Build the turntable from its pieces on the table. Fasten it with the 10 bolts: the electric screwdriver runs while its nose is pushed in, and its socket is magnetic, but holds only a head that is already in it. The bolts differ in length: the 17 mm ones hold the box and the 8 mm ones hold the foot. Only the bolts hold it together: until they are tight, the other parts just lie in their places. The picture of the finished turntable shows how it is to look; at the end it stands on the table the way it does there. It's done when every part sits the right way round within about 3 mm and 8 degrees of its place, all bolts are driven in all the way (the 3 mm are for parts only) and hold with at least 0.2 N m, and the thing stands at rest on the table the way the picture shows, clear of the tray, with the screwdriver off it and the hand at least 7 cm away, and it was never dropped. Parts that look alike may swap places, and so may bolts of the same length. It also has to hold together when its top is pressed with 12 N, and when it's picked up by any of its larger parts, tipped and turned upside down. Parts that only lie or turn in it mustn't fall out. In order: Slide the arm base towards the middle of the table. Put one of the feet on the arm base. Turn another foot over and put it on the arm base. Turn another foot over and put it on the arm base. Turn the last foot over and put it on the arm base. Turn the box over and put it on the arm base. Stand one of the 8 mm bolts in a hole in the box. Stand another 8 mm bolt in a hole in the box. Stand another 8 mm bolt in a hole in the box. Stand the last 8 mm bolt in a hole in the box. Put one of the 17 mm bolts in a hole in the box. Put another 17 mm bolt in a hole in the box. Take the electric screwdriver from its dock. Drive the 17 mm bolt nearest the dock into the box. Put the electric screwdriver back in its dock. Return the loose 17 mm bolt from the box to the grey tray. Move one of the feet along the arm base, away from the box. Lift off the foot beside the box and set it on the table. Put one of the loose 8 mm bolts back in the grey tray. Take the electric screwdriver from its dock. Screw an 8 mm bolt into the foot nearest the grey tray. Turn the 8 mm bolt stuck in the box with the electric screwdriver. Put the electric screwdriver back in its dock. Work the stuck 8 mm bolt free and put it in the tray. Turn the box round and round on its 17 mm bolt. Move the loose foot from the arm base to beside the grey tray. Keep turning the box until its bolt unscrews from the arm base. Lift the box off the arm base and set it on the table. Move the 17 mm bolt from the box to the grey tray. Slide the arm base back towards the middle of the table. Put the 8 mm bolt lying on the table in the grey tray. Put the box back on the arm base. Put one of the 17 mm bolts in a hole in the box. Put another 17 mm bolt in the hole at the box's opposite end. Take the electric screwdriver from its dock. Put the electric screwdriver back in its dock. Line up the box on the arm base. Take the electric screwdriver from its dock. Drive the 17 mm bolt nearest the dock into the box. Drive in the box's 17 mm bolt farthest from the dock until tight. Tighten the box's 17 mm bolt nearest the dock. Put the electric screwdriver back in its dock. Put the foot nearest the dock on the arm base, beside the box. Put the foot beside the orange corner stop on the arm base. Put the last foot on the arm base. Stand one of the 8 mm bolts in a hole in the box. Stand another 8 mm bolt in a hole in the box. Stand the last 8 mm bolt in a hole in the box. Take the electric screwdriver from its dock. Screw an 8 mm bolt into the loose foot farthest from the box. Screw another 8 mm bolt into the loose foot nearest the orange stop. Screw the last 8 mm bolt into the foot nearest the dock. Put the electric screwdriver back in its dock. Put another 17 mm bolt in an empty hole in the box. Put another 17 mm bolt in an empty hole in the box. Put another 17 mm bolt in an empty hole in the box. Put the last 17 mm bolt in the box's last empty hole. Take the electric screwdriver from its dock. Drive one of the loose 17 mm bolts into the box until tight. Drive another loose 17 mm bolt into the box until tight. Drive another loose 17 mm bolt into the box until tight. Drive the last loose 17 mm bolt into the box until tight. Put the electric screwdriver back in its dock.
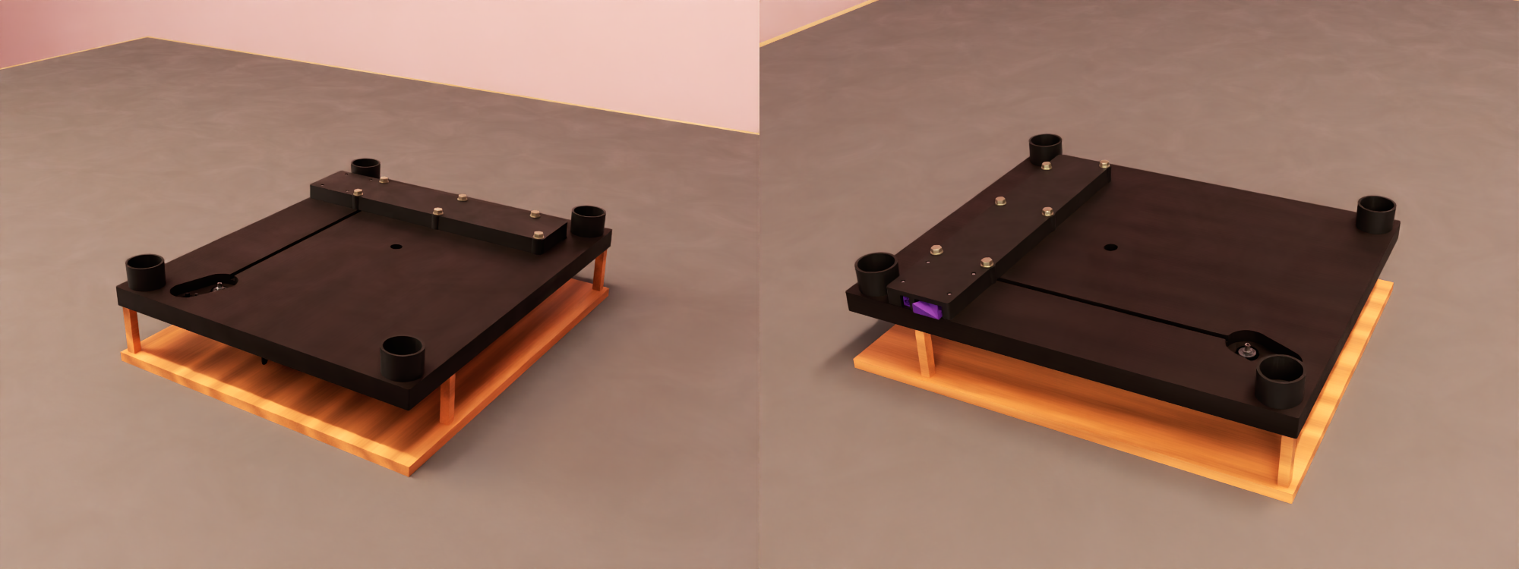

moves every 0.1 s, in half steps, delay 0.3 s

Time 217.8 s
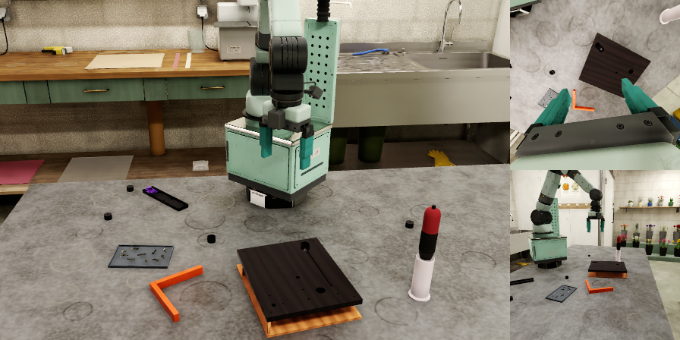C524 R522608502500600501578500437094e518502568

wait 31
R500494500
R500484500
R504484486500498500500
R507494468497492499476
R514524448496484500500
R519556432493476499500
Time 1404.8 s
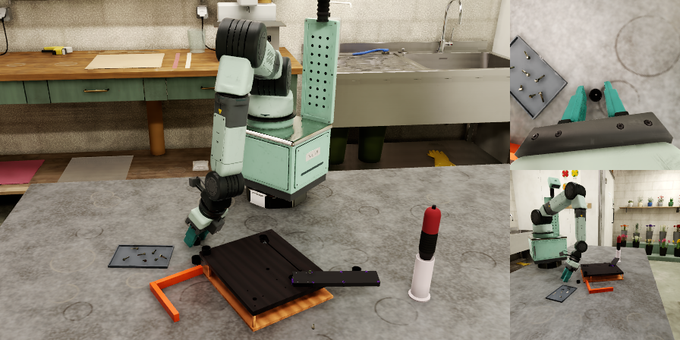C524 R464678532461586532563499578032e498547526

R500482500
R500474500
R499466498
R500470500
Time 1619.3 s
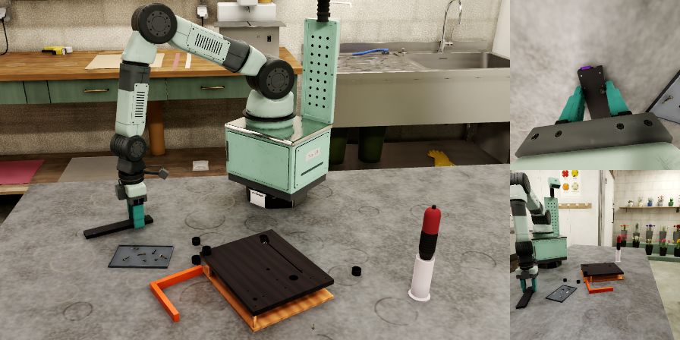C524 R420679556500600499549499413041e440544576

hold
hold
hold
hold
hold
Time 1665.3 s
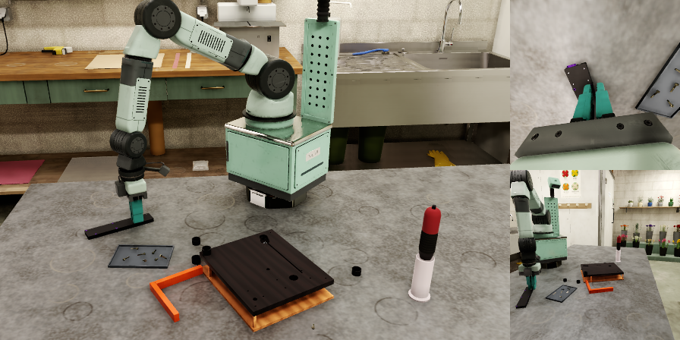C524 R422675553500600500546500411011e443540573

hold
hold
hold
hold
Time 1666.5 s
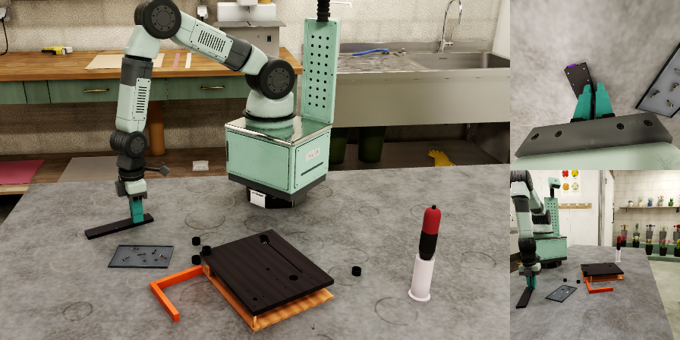C524 R422675553500600500546500411011e443540573

hold
hold
hold
hold
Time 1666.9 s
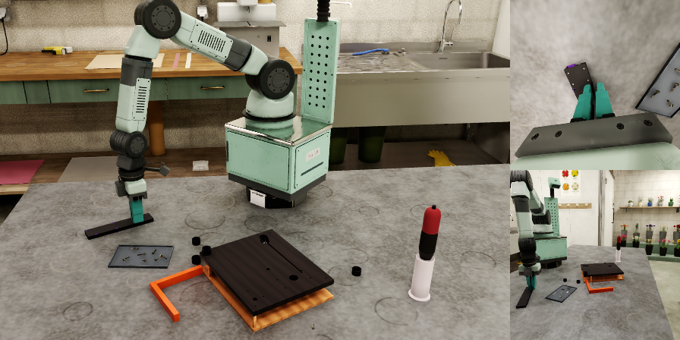C524 R422675553500600500546500411011e443540573

hold
hold
hold
hold
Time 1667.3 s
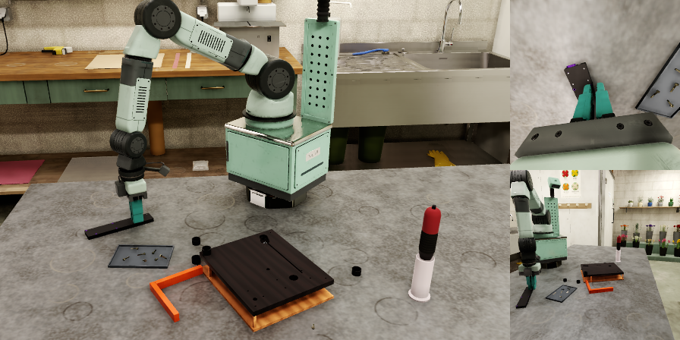C524 R422675553500600500546500411011e443540573

R501500497
R503502489
R506504483500502500500
R505504481
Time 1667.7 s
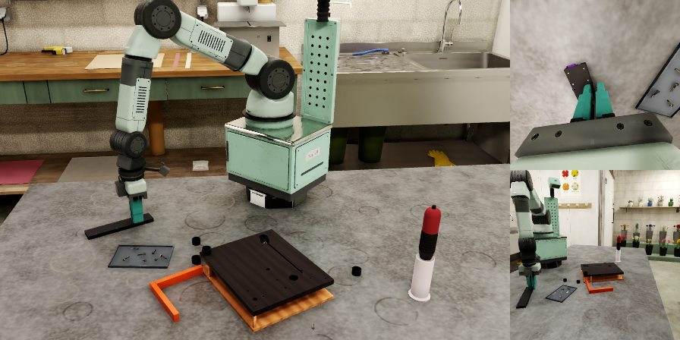C524 R422675553500600500546500411011e443540573

R503504485
hold
R501502497
hold
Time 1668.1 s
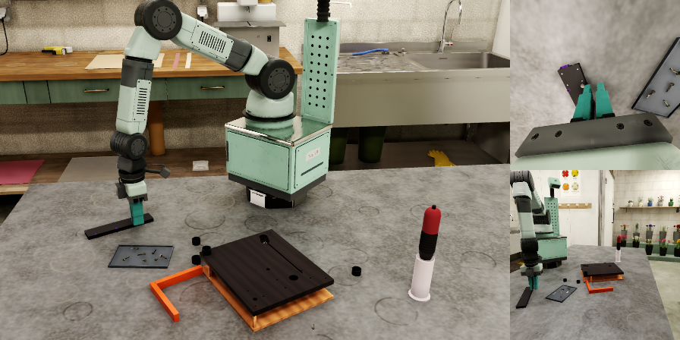C524 R423675549500600501545500411011e444541571

R500502500
R500502500
hold
hold
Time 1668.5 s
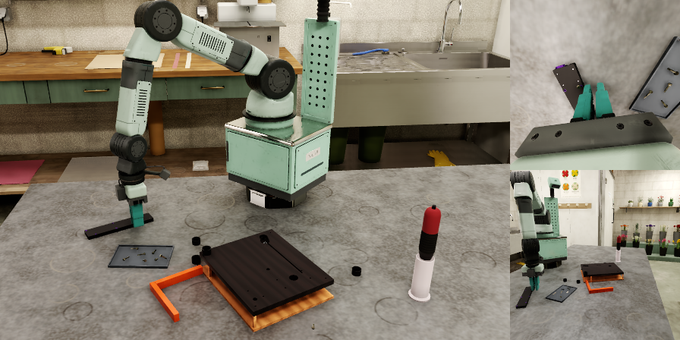C524 R423676549500600501545500411011e444541570

hold
hold
hold
hold
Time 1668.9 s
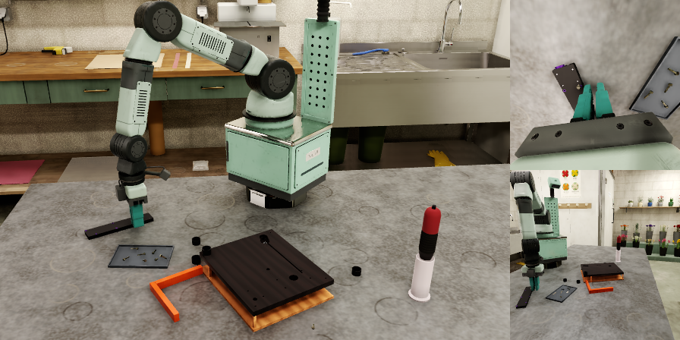C524 R423676549500600501545500411011e444541570

hold
hold
hold
hold
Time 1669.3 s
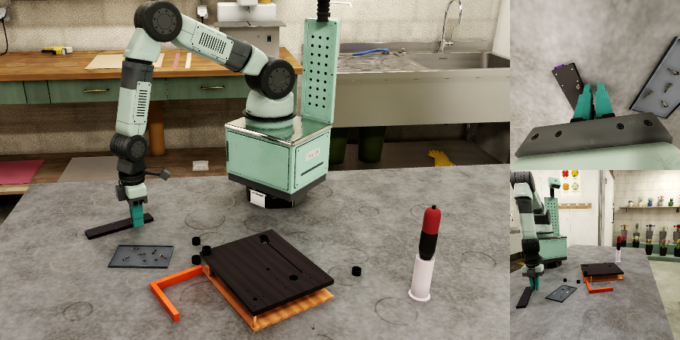C524 R423676549500600501545500411011e444541570

hold
hold
hold
hold
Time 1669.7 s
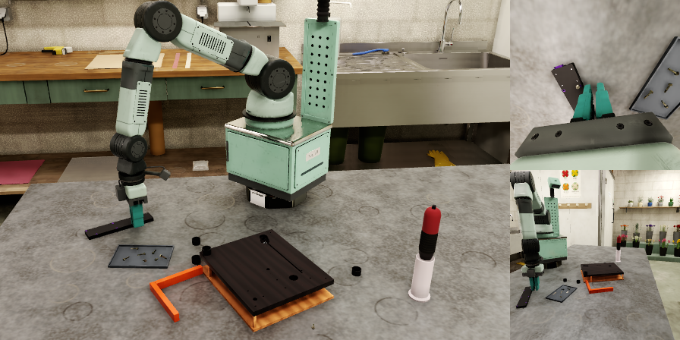C524 R423676549500600501545500411011e444541570

R500502500
hold
hold
hold
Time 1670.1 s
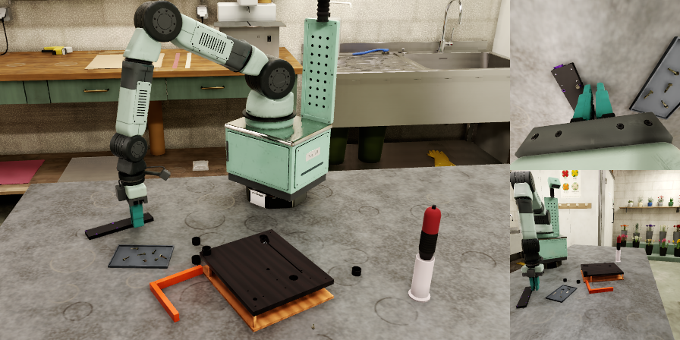C524 R423676549500600501545500411011e444542570

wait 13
R500502500
hold
hold
hold
hold
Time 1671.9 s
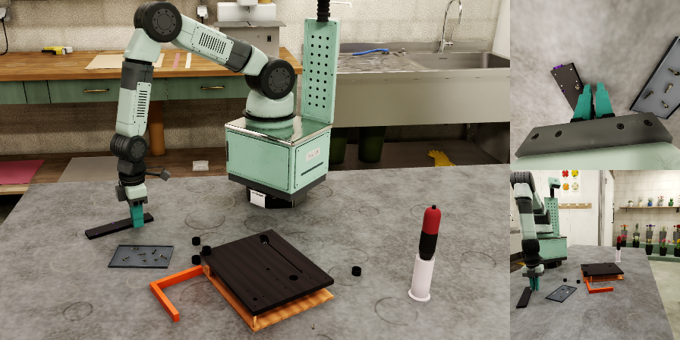C524 R423676549500600501545500411011e444542570

hold
hold
hold
hold
hold
hold
hold
hold
hold
hold
hold
R500502500
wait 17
R500502500
hold
hold
hold
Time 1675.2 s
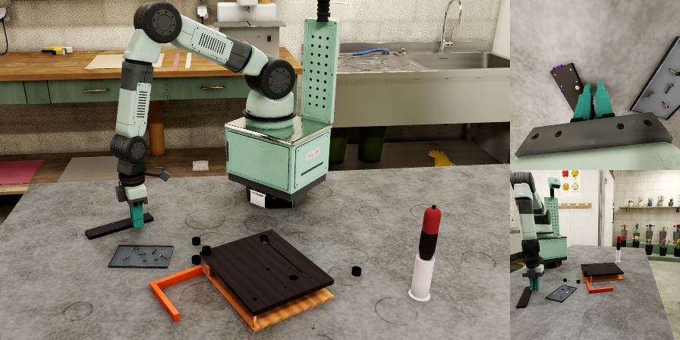C524 R423677549500600501545500411011e444542570

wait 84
R500496500500500500511
R500488500
R500480500
R500478500
R500482504
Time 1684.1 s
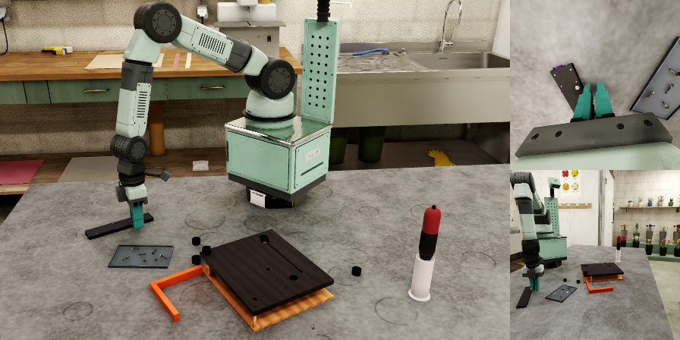C524 R423676549500600500545500411022e444541570

R499492510500496500500
R496498514500494500500
R496500514500494500500
R496500514500492500500
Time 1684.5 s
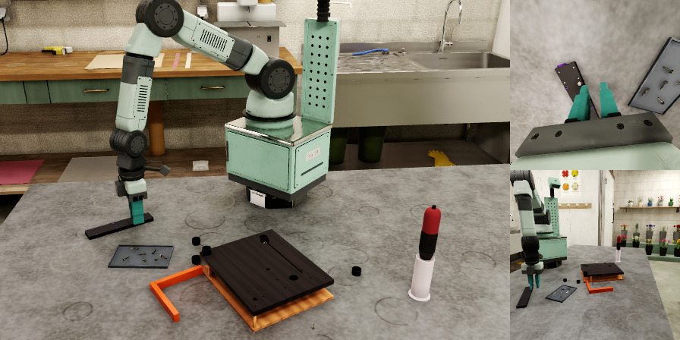C524 R423673550500600500547500412022e445539572

R496500514500492500500
R495500516500494500500
R495500516500494500500
R498500513500494500500
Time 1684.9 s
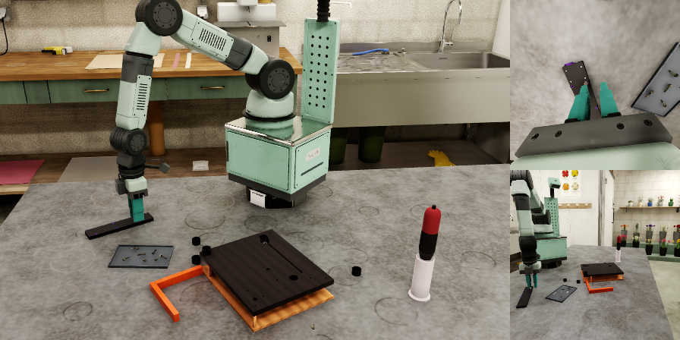C524 R422673552500600500551500414022e444538574

hold
hold
hold
hold
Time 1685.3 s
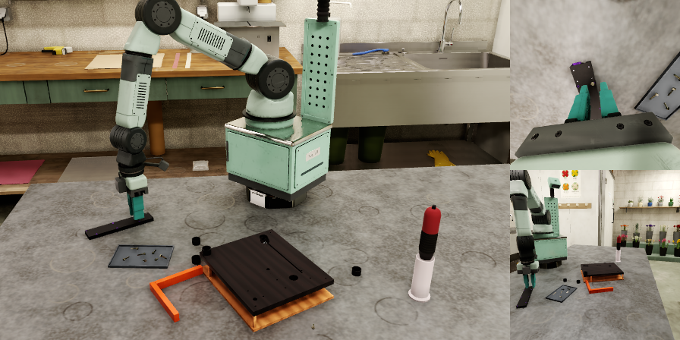C524 R422673555500600500554500416022e443538576

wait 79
R498504501500500500492
R498514501
R498520501
R498518501
R498512501
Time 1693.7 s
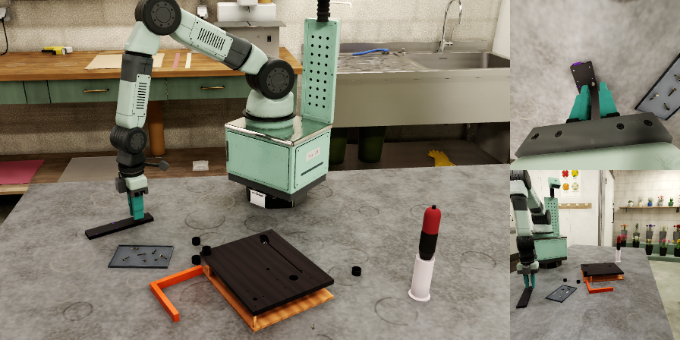C524 R421674555500600500554500416014e443539576

R498508501
R500506500
hold
hold
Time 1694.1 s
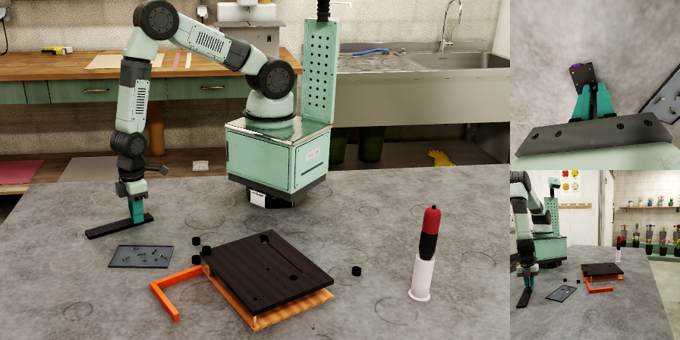C524 R421677555500600500554500416014e441542575

hold
R500500500500500500486
hold
hold
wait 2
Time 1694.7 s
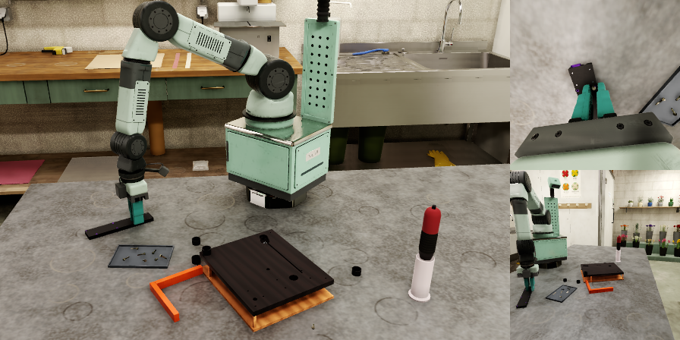C524 R421677555500600500554500416011e441542575

hold
hold
hold
hold
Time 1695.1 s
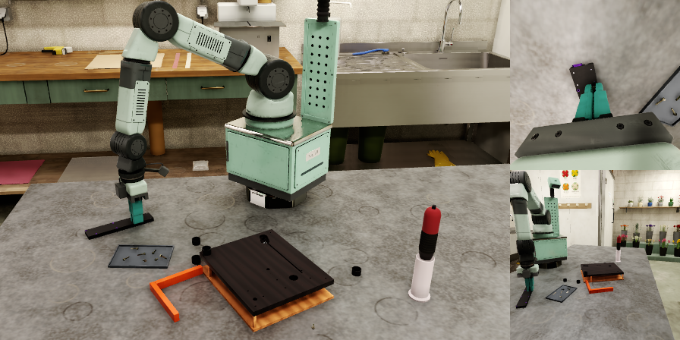C524 R421677555500600500554500416007e441542575

hold
hold
hold
hold
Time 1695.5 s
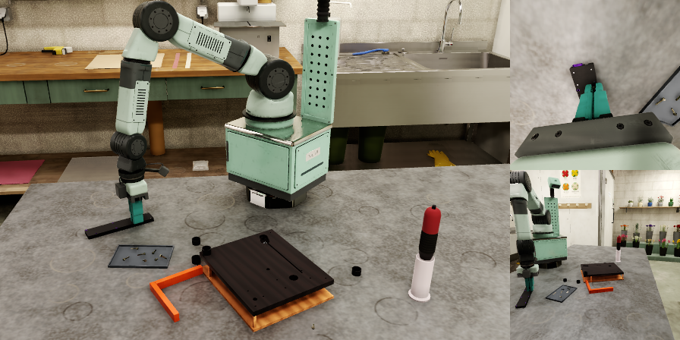C524 R421677555500600500554500416006e441542575

hold
R500500500
hold
hold
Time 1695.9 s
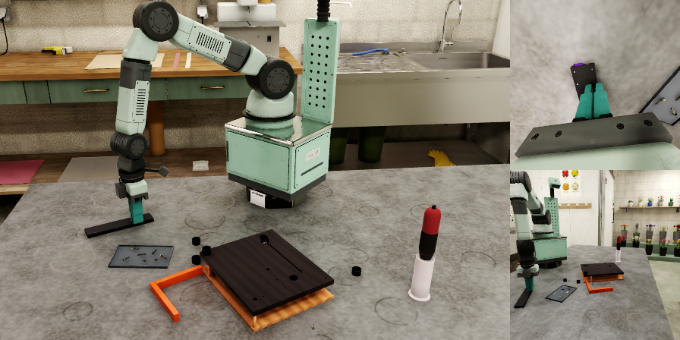C524 R421677555500600500554500416007e441542575

hold
hold
hold
hold
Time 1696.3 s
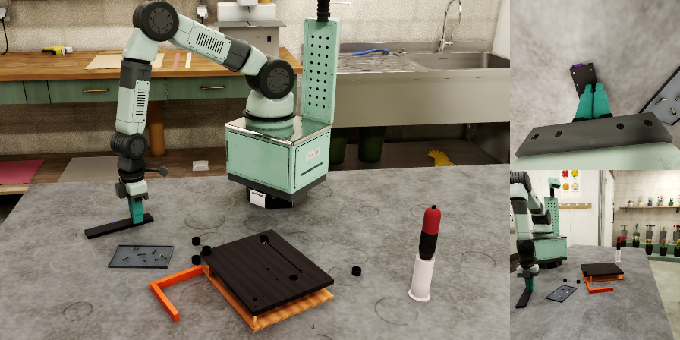C524 R421677555500600500554500416007e442542575

hold
hold
hold
hold
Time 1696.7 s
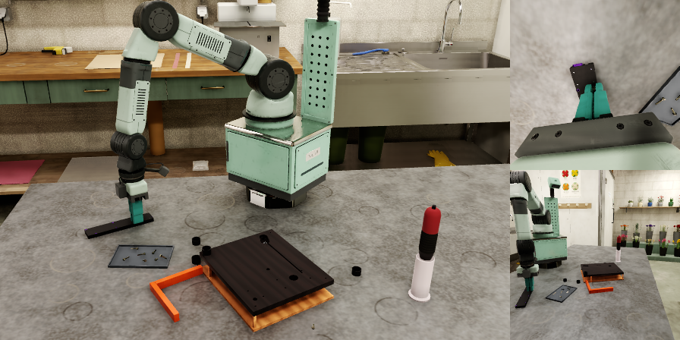C524 R421677555500600500554500416006e441542575

hold
hold
hold
hold
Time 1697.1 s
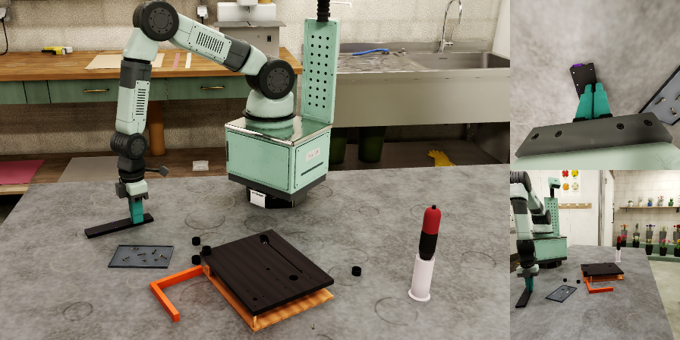C524 R421677555500600500554500416006e441542575

hold
hold
hold
hold
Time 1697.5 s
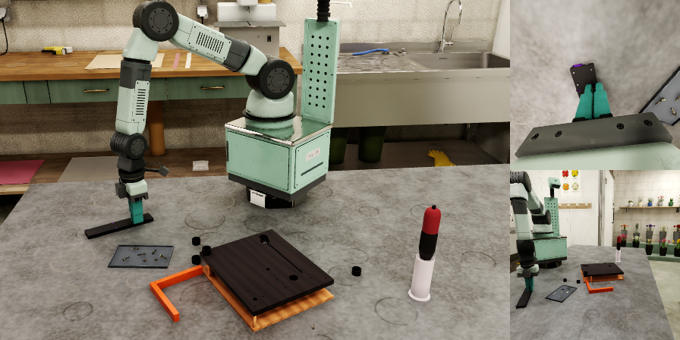C524 R421677555500600500554500416006e441542575

hold
hold
hold
hold
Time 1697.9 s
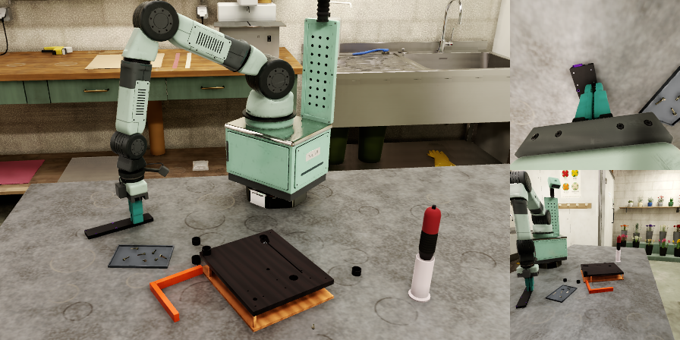C524 R421677555500600500554500416006e441542575

hold
hold
hold
R500502500
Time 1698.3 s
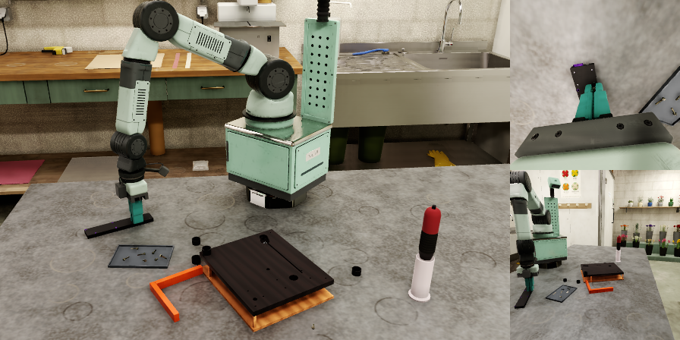C524 R421677555500600500554500416007e441542575

hold
R500504500
hold
hold
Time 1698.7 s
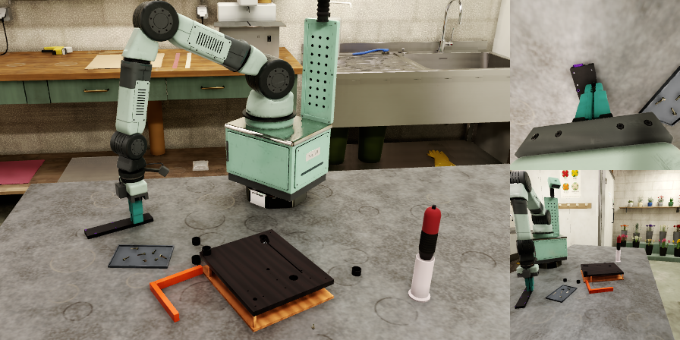C524 R421677555500600500554500416007e441542575

hold
hold
hold
hold
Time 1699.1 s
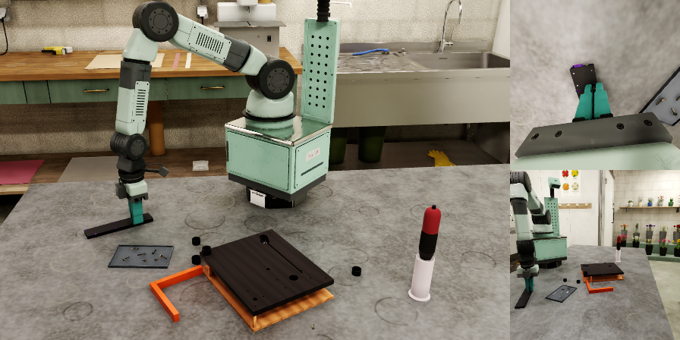C524 R421677555500600500554500416007e441542575

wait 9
R500502500501500497500
R500504500503500496500
R500504500503500496500
hold
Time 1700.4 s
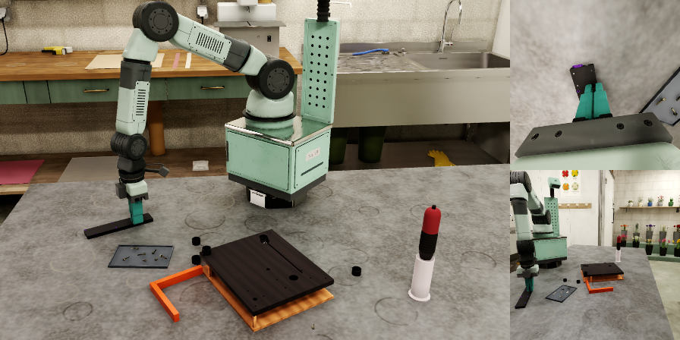C524 R421677555500600500554500416006e441542575

hold
hold
hold
hold
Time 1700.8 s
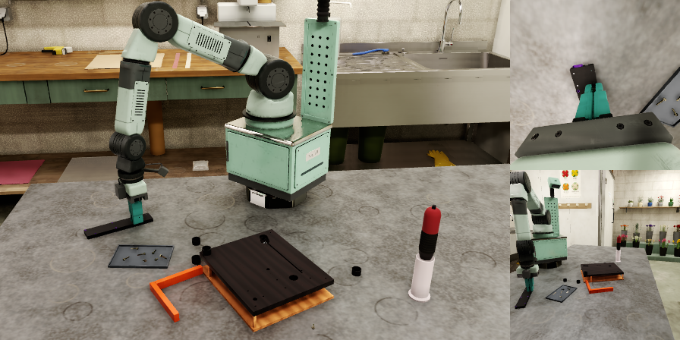C524 R421677555501600501554500416006e441542575

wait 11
R500504500503500496500
hold
R500504500503500496500
hold
hold
hold
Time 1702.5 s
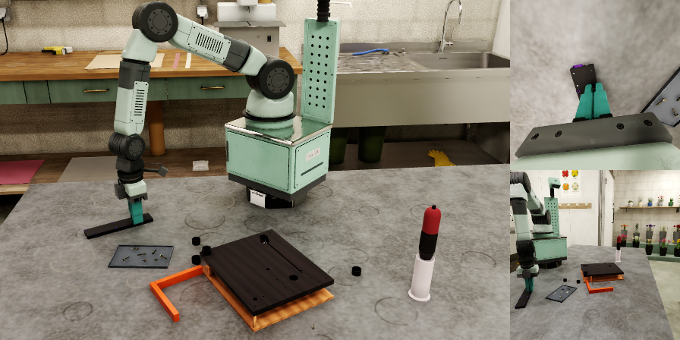C524 R421677555502600502554500416006e441542575

hold
hold
hold
hold
hold
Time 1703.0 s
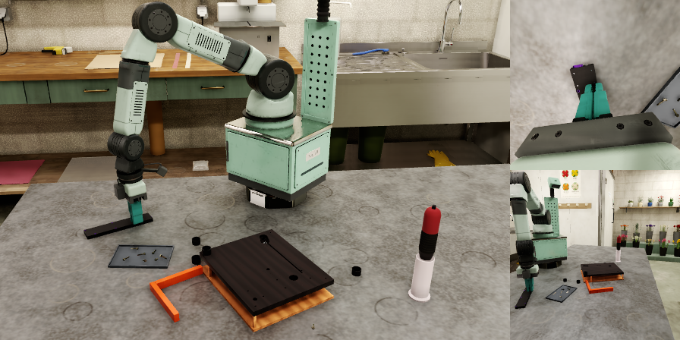C524 R421677555503600502554500416006e441543575

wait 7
R502506499501500497500
R502506499502500495500
hold
hold
hold
hold
hold
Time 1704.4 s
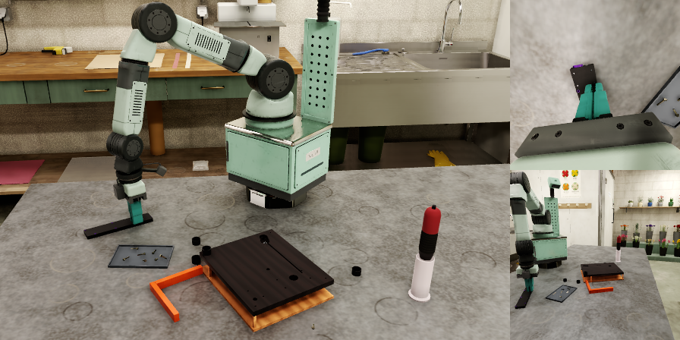C524 R421677555504600503554500416006e440543576

hold
hold
hold
hold
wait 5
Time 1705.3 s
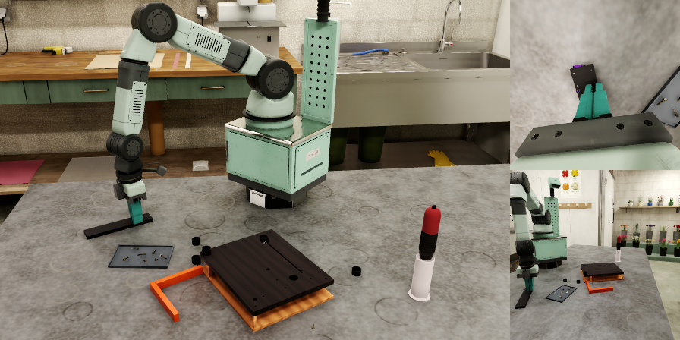C524 R421677555504600503553500416006e440543576

hold
hold
R500508500503498496500
hold
R500506500503500496500
R500506500503500496500
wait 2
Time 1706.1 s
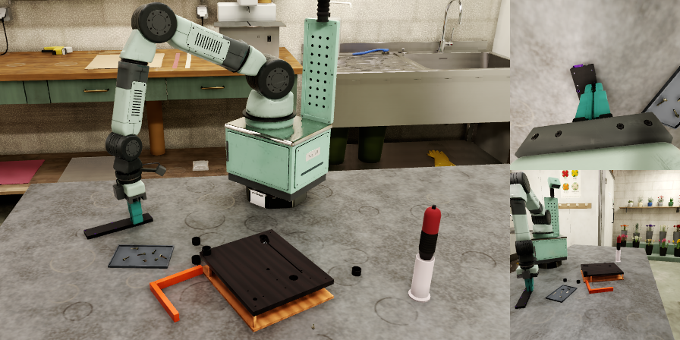C524 R421677555505600503554500416006e440543576

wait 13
R500508500503500496500
R502508499503500494500
hold
hold
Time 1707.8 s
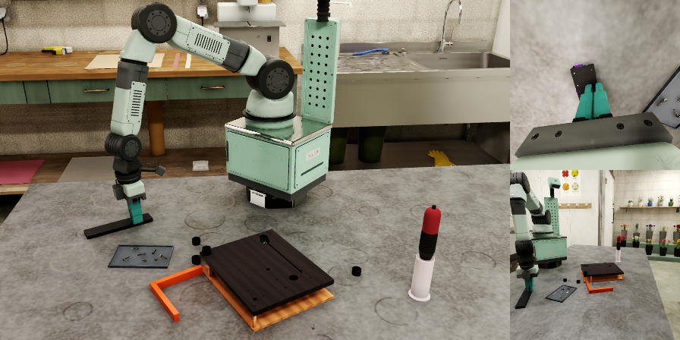C524 R421677555506600504554500416006e440544576

hold
hold
hold
hold
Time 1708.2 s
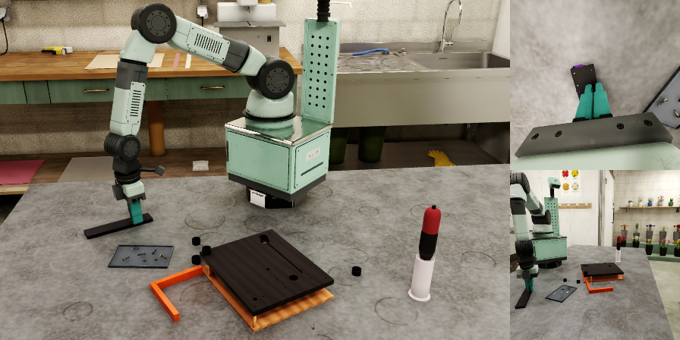C524 R421677555507600505553500416006e440544576

hold
hold
hold
hold
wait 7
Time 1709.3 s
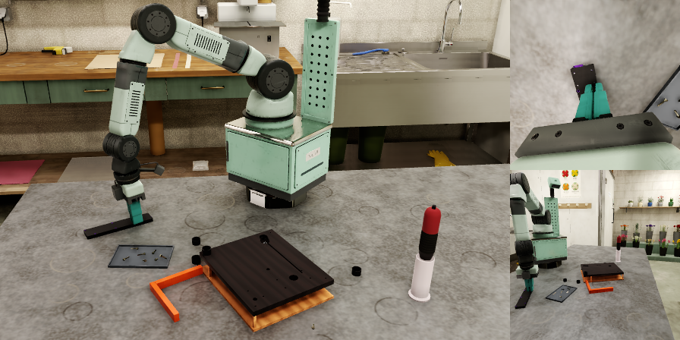C524 R421677555507600505553500415006e439544576

R500508500503498496500
hold
R500508500502500495500
hold
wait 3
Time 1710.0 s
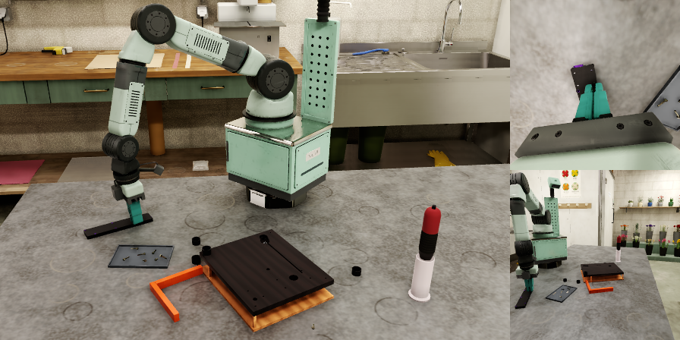C524 R421677555508600505554500416006e439544577

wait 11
R500508500504498495500
hold
hold
R500506500502500495500
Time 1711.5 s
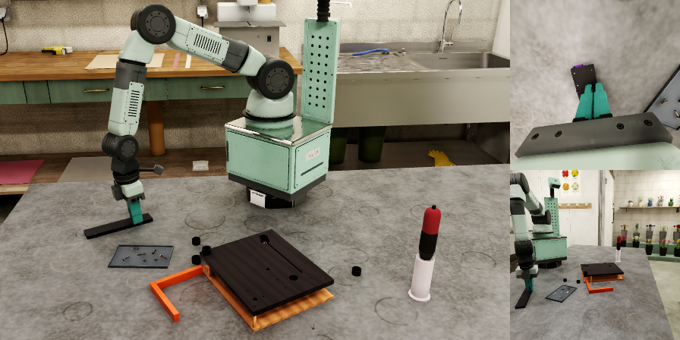C524 R421677555509599506554500416006e439544577

hold
hold
hold
hold
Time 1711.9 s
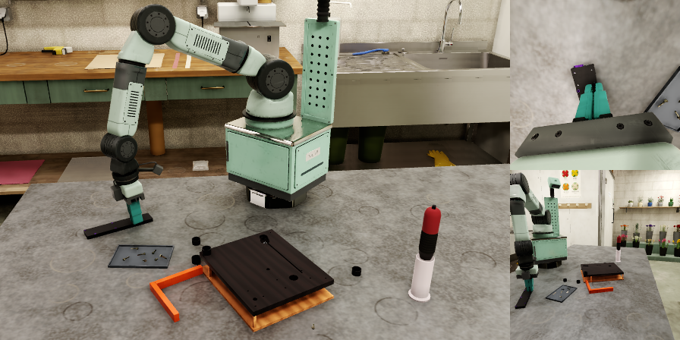C524 R421677555510599506554500416006e439545577

hold
hold
hold
hold
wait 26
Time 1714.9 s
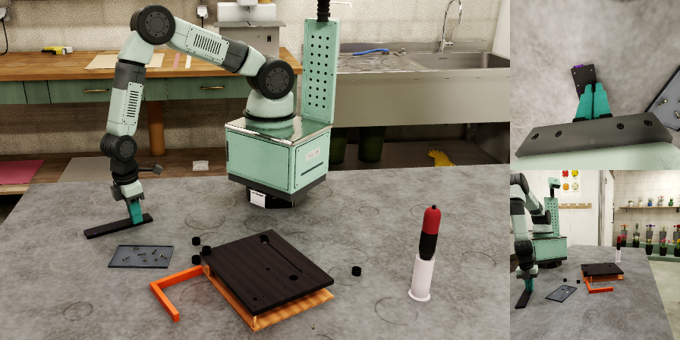C524 R421677555510599507554500416006e439545577

hold
hold
hold
hold
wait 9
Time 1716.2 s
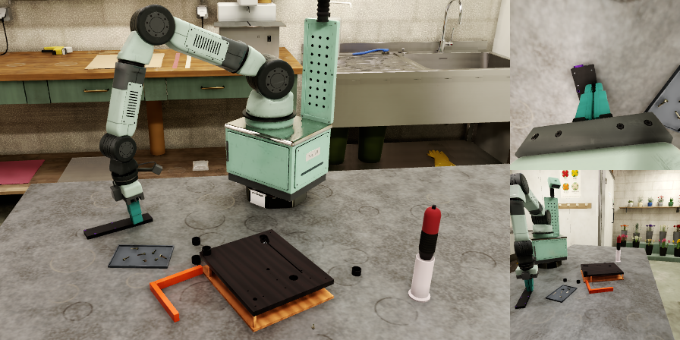C524 R421677555510599507554500416006e439545577

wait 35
R502508499501500497500
R502508499503500496500
hold
R502508499503500496500
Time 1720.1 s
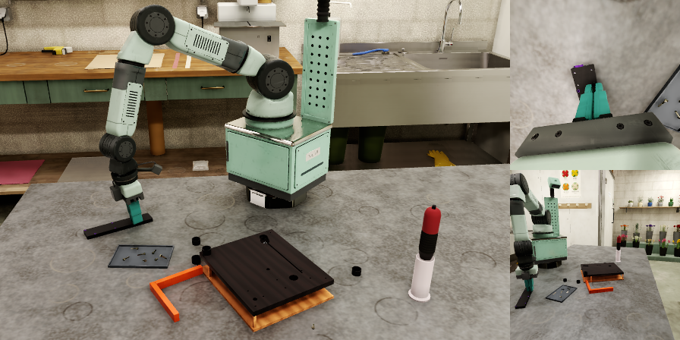C524 R421677555511599507554500416006e438545577

hold
hold
hold
hold
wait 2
